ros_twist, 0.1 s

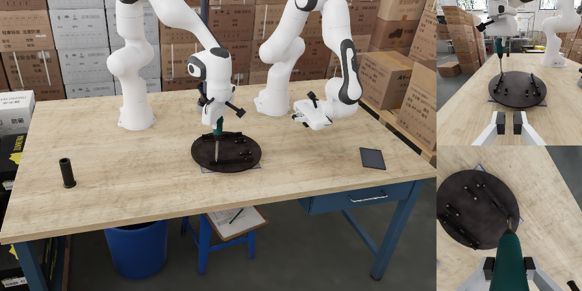R 492 -74 221, 1 2 -100, 74 -67 0, 36. L 430 289 169, 3 -99 -10, -100 -3 0, 10. Camera 1710 -426 961, -80 23 -56, 26 97 4

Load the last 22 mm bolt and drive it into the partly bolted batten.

right_twist: {linear: {x: 0.004, y: -0.001, z: -0.007}, angular: {x: 0.00, y: 0.00, z: 0.00}}
right_gripper: {position: 0.027}
left_twist: {linear: {x: 0.000, y: 0.000, z: 0.000}, angular: {x: 0.00, y: 0.00, z: 0.00}}
left_gripper: {position: 0.010}
